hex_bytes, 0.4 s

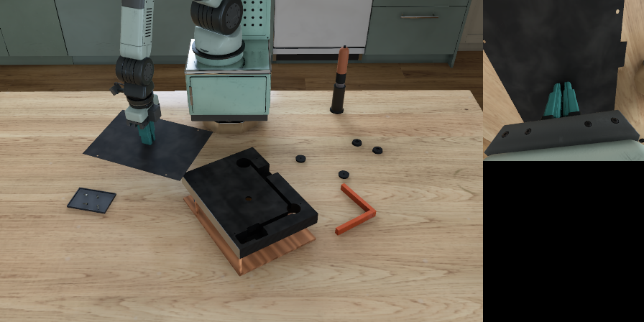R -267 882 1154, 1 100 6, 38 -6 92, 7. Camera 1033, -1 64 77, 100 1 0

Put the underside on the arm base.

4107E47F882C7DD9F2FEE
